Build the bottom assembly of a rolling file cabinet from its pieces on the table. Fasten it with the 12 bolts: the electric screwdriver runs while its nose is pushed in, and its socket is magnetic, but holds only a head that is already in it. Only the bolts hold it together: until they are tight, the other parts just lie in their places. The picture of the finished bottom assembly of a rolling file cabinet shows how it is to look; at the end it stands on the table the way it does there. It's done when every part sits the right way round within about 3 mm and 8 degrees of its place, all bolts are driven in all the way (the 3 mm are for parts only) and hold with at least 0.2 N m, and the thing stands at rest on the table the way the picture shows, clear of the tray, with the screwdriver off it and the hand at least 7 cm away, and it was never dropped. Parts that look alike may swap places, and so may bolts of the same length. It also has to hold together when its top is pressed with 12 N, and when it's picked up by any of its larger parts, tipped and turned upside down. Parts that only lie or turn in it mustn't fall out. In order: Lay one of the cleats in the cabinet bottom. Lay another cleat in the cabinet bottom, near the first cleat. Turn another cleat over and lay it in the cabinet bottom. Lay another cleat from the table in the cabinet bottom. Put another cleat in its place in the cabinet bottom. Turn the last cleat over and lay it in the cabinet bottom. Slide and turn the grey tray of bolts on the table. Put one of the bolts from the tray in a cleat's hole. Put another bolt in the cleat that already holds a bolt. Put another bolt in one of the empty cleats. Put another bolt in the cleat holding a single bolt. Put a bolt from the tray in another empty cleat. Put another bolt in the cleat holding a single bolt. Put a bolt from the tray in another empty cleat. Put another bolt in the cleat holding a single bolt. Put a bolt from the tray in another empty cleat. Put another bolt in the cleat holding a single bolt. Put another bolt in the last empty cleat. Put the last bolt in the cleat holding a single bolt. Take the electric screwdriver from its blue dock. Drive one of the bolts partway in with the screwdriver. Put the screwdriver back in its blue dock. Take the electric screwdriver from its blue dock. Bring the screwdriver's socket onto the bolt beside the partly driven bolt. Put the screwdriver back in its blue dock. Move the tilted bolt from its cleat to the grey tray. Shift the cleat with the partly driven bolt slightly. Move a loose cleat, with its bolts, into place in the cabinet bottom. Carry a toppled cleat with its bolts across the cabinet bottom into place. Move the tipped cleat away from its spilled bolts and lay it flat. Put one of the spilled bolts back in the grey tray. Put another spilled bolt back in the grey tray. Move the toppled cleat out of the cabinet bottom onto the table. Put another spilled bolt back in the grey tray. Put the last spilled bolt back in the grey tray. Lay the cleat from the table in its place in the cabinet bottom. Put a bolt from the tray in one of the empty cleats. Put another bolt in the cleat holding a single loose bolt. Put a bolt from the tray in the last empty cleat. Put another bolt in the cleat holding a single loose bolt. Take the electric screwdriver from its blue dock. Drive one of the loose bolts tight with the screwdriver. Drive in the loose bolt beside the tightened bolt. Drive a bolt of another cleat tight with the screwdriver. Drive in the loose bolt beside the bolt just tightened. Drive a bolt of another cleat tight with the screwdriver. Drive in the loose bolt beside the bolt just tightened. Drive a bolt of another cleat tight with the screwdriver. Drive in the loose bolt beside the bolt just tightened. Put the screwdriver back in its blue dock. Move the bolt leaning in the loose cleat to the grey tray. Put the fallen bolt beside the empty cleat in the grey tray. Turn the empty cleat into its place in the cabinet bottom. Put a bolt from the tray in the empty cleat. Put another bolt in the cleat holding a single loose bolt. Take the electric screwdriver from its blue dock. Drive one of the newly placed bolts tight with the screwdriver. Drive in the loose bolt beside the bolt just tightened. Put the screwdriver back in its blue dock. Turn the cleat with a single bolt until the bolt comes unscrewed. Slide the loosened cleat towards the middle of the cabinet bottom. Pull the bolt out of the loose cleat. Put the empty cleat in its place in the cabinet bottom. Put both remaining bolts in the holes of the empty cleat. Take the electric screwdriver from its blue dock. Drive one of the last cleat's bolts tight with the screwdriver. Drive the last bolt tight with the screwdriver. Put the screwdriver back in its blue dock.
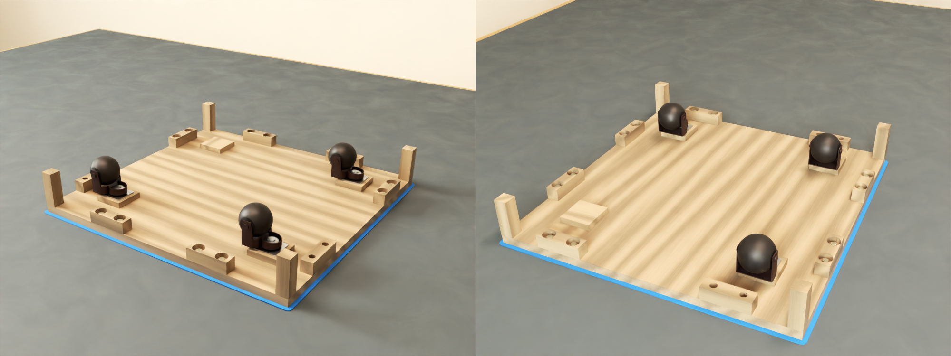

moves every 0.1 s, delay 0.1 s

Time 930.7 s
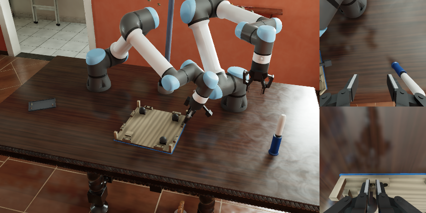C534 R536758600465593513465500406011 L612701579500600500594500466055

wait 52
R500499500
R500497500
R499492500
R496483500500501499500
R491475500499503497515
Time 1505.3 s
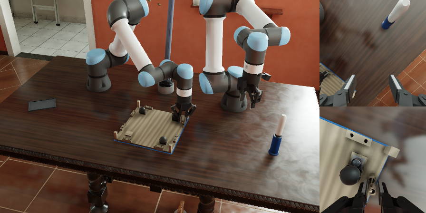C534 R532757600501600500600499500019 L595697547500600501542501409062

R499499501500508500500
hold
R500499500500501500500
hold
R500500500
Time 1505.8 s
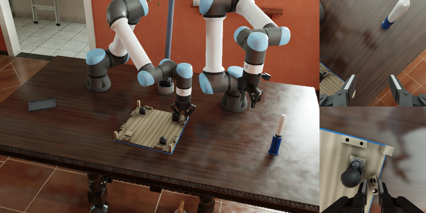C534 R531756600501600500599499490019 L595697547500600501542501409062

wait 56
R500500500500500500494
R500502500
R500503500
R500504500500500500504
R500504499
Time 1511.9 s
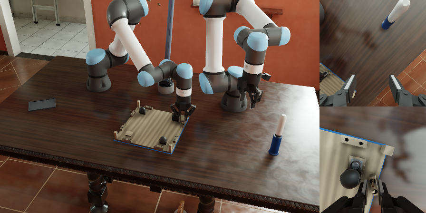C534 R531757600501600500599499490019 L595697547500600501542501409062

R500504499
R500503500
hold
R500500500
hold
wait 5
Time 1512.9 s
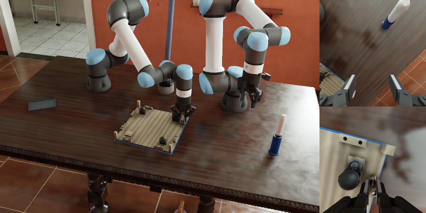C534 R531758600501600500599499490013 L595697547500600501542501409062

hold
hold
hold
hold
hold
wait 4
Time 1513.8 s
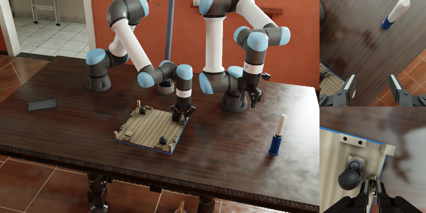C534 R531758600501600500599499490013 L595697547500600501542501409062

hold
hold
hold
hold
hold
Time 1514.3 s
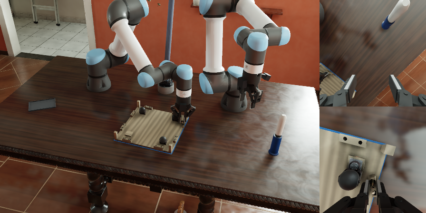C534 R531758600501600500599499490013 L595697547500600501542501409062

hold
hold
hold
hold
hold
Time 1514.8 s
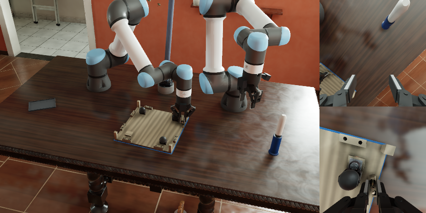C534 R531758600501600500599499490013 L595697547500600501542501409062

hold
hold
hold
hold
hold
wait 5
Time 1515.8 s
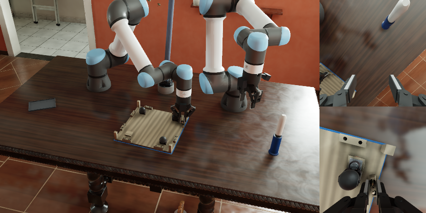C534 R531758600501600500599499490013 L595697547500600501542501409062

hold
hold
hold
hold
hold
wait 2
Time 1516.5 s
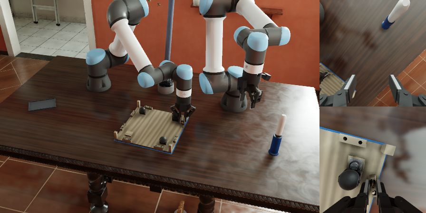C534 R531758600501600500599499490013 L595697547500600501542501409062

hold
hold
hold
hold
hold
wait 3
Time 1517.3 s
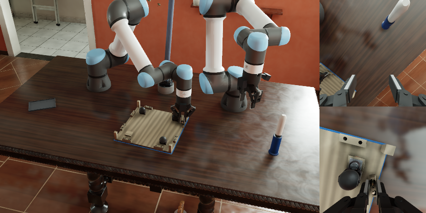C534 R531758600501600500599499490013 L595697547500600501542501409062

hold
hold
R500500501
R499500501500500500487
hold
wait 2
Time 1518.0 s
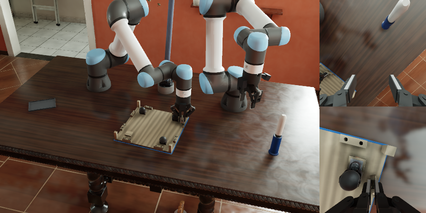C534 R531758600501600500599499490006 L595697547500600501542501409062

hold
hold
hold
hold
hold
hold
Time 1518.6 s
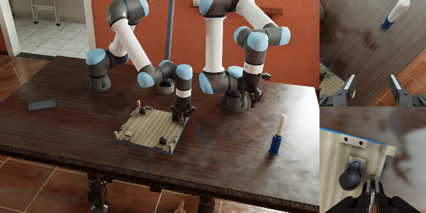C534 R531758600501600500599499490006 L595697547500600501542501409062

hold
hold
R501498500
R501497500
R500494500
R499493500
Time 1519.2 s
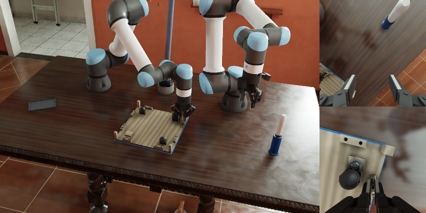C534 R531757600501600500599499490006 L595697547500600501542501409062

R500491500
R501491500
R500492500
R499495500
hold
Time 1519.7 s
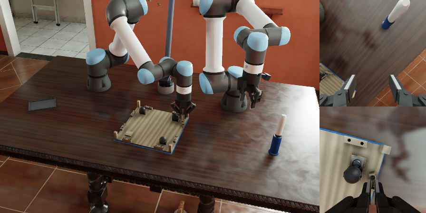C534 R531753600501600500599499490006 L595697547500600501542501409062

hold
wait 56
R500498500
R500495500
R498487500
R496479501501500500500
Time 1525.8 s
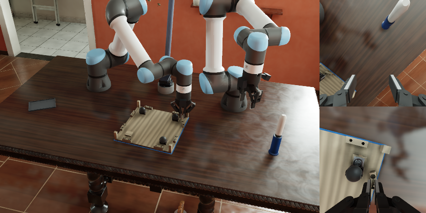C534 R531751600501600500599499490006 L595697547500600501542501409062

R491471503
R484468505502501500500
R475471506502501500500
R466478507503501501500
R457487510503501501500
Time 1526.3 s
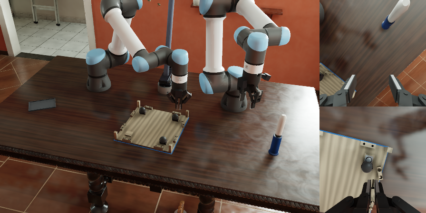C534 R522737603501600502599499489006 L595697547500600501542501409062

R452494511503501500500
R449499512503501500500
R447501513503501501500
R447501513503501501500
R448500512503501501500
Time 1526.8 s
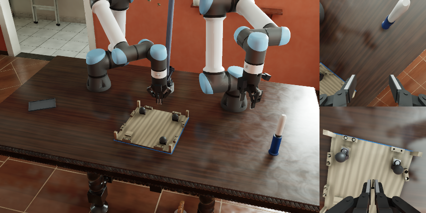C534 R496734609502600507599499487006 L595697547500600501542501409062

R448500512503501501500
R449500512503501501500
R448499512503501500500
R447499513503501500500
R448499512503501501500
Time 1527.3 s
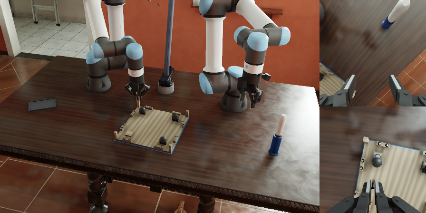C534 R468734616503599511599498485006 L595697547500600501542501409062

R448499511
R446500511503501501500
R446500511503501501500
R446500511503501501500
R447501513503500501500
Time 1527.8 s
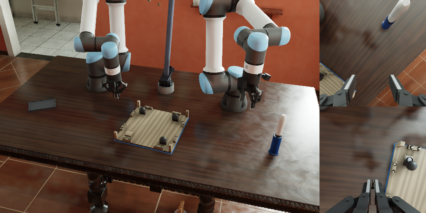C534 R439734622504599515599499483006 L595697547500600501542501409062

R446501513503500501500
R446501512503501501500
R446500512503501501500
R447499512503501501500
R447499512503501501500
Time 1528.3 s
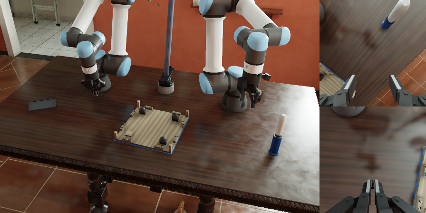C534 R410734629505598520598498482006 L595697547500600501542501409062

R446499511503501501500
R445499512503500501500
R446499512503500501500
R446500512503501501500
R445501512504501501500
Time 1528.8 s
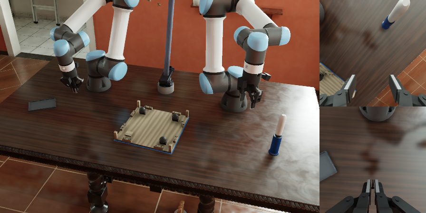C534 R385733635506597523598499480006 L595697547500600501542501409062

R446501513
R446501513503501501500
R447501512503501501500
R448502511503500500500
R452508510503500501500
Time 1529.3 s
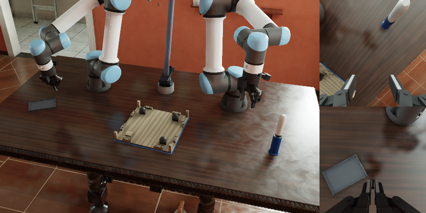C534 R353734643507596528598499478006 L595697547500600501542501409062

R458515509503501501500
R465525508503501501500
R473533506502501500500
R482537504502500500500
R490536502502500501500
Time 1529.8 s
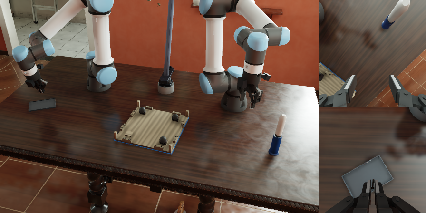C534 R334746647509594533597499476006 L595697547500600501542501409062

R494528501
R496519500
R498509500
R499504500500500500500
hold
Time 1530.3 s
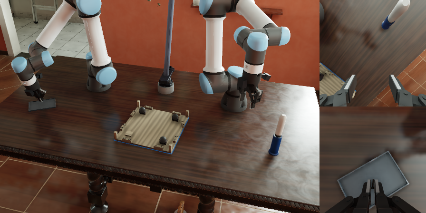C534 R332757648508594534597500476006 L595697547500600501542501409062

R500500500
hold
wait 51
R500502500
R500505500
R500506499
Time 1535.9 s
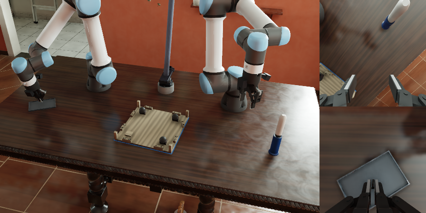C534 R332758648508594534597500476006 L595697547500600501542501409062

R501506499
R501506500
R500506500
R500506500
R500505500
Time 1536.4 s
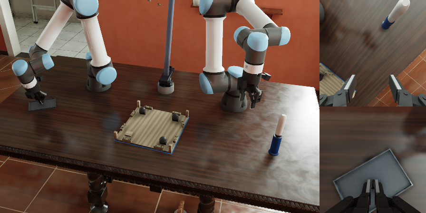C534 R332761648508594534597500476006 L595697547500600501542501409062

R500505500
R500505500
R501505500
R501504500
R500500500
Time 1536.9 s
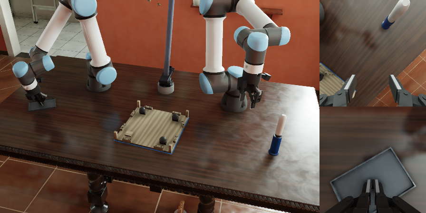C534 R332763648508594534597500476006 L595697547500600501542501409062

hold
hold
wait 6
R500500501500500500514
R500500501500500500506
hold
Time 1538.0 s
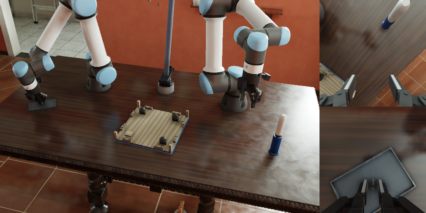C534 R332763648508594534597500476011 L595697547500600501542501409062

hold
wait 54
R500498500
R501495499
R506492496
R512490492
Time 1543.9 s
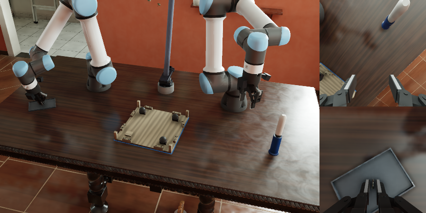C534 R333761647508594534597500476012 L595697547500600501542501409062

R522488486499499500500
R531489481498498501500
R539491477498498501500
R544492474497498500500
R546493473497498500500
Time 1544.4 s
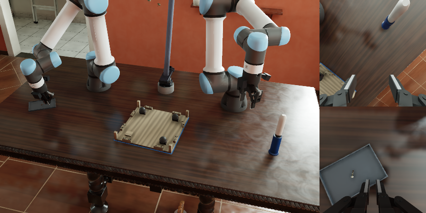C534 R348756638506594532598501479012 L595697547501600501542501409062

R546494472497498500500
R546494473497498499500
R546493473497498499500
R547494473497498499500
R548495474497498499514
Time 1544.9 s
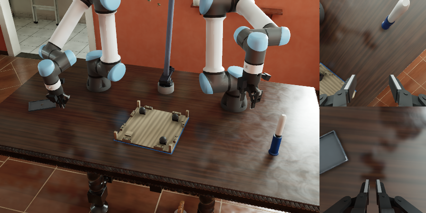C534 R373752623504596528599501483012 L595697547501600501542501409062

R549495474497498500500
R549495475497498500500
R549495478496498499500
R549496480496498499500
R549497482497498499500
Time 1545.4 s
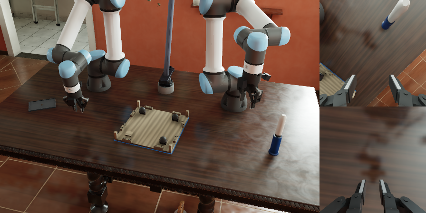C534 R400749610502597523599501487026 L595697547501600501542501409062

R551498482497498499500
R551499483497497499500
R551500484497497499500
R551500486497498499500
R553500488497498499500
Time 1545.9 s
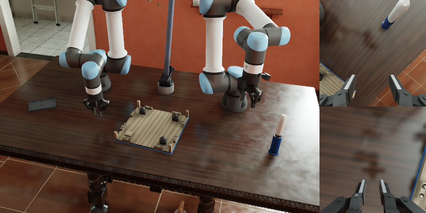C534 R427748601500598518600501492026 L595697547501600501542501409062

R554500489496498499500
R554501489496498499500
R555501491497498499500
R554502493497498499500
R555502495497498499500
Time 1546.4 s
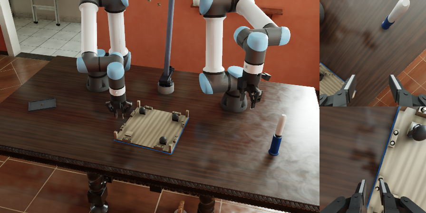C534 R456748596499599513600501496026 L595697547501600501542500409062

R555503497497498499500
R555504498497498499500
R555506499497498499500
R555506500497497499500
R554506500497497498500
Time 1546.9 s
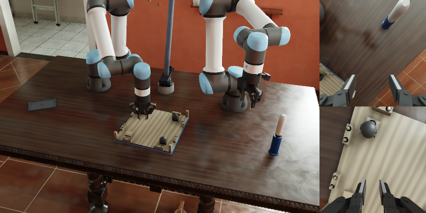C534 R486751594499600508600501500026 L595697547501600501542500409062

R555506500497498498500
R554507501497498499500
R554506501497498499500
R553505500497498499500
R547505499497498499500
